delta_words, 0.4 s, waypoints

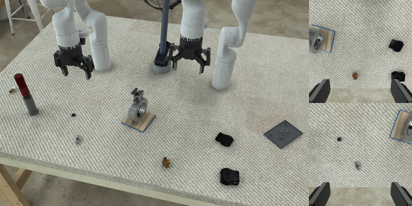R -296 688 850, 0 100 0, 97 0 -23, 85. L 122 638 822, 0 100 0, 97 0 -23, 85. Camera 989, 0 70 71, 100 0 0

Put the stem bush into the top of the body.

R left 6 away 3 cw 2
